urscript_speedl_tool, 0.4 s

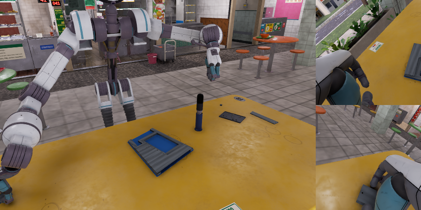R -659 698 642, -9 99 -14, -90 -2 44, 27, tips 24 25 134, 25 91 135, 9 54 93. L 276 369 1112, 1 100 1, -10 -1 100, 2, tips 24 -42 134, 26 -75 136, 9 -54 92. Base. Camera 1458, -1 42 91, 100 3 0

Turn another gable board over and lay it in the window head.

speedl(in_tool([-0.001, -0.007, 0.020, 0.00, 0.00, 0.00]), a=5) # right
rq_move(197) # right
set_thumb([0.000, 0.000, 0.000]) # right
set_index([0.000, 0.000, 0.000]) # right
set_middle([0.000, 0.000, 0.000]) # right
speedl(in_tool([0.000, 0.000, 0.000, 0.00, 0.00, 0.00]), a=5) # left
rq_move(249) # left
set_thumb([0.000, 0.000, 0.000]) # left
set_index([0.000, 0.000, 0.000]) # left
set_middle([0.000, 0.000, 0.000]) # left
set_base([0.000, 0.000, 0.000])
